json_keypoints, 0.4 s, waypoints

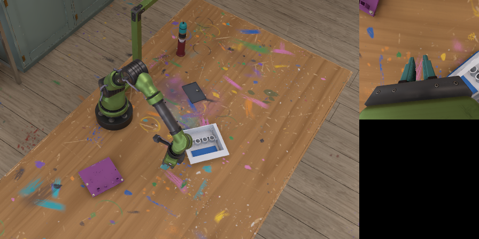R 358 -106 71, -28 -5 -96, -28 96 3, 21. Camera 841 -889 1657, -29 51 -81, 83 56 6
{"arm": {"points": [392.0, -99.7, 185.5, 363.9, -125.8, 69.9, 352.3, -86.0, 71.2]}}

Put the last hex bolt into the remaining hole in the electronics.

{"arm": {"points": [390.4, 68.0, 187.4, 383.1, 39.2, 69.3, 358.0, 72.2, 70.1]}}
